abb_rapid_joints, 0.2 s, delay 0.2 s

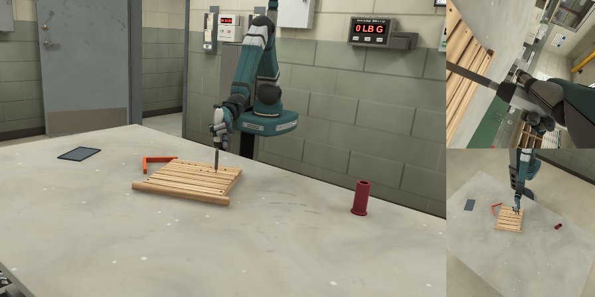R joints 75 28 119 -44 -73, 195 -627 166, -37 -86 -35, 90 -43 10, 0, tips 65 96 79, 21 32 68, 4 34 61. Torso joints 508. Base. Camera 977 -1580 501, -57 77 -29, 79 60 6
MoveAbsJ [75.4,27.5,118.5,-43.8,-72.7], vmax, fine, tool0;
g_MoveTo 0.0;
Set_thumb [64.8,95.8,78.5];
Set_index [21.5,31.9,67.9];
Set_middle [4.3,33.7,60.8];
Set_torso [507.7];
Set_base [0.0,0.0,0.0];

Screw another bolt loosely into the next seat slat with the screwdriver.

MoveAbsJ [78.8,27.5,112.5,-37.7,-72.5], vmax, fine, tool0;
Set_thumb [64.2,95.4,79.5];
Set_index [22.1,34.0,63.0];
Set_middle [4.9,38.4,54.3];
